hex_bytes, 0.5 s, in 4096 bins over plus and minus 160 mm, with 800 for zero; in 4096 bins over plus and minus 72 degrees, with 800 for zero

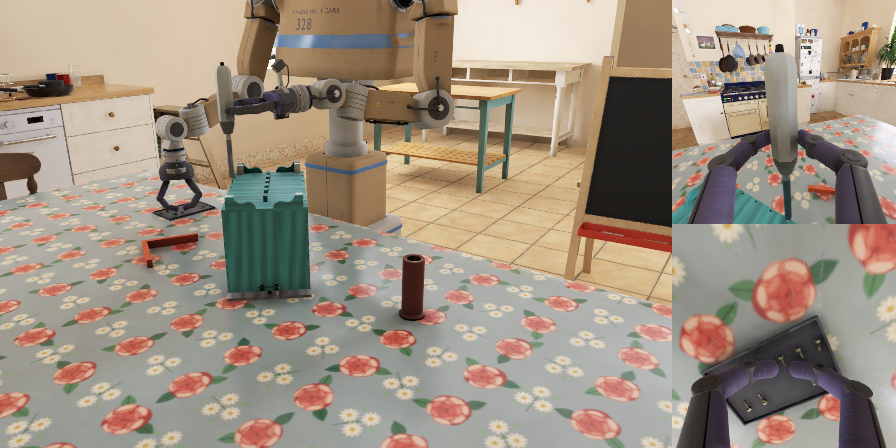R -447 485 1500, 0 100 0, -96 0 -29, 11, tips 0 -14 130, 0 13 130. L -222 155 1153, -85 6 -53, -53 0 85, 23, tips 0 20 145, 0 -19 146. Base. Camera 494, 0 33 94, 100 1 0

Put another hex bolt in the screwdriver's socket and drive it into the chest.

800800800800800800E968008008008008008008237FA801800800800EEE800800800800800800800800800
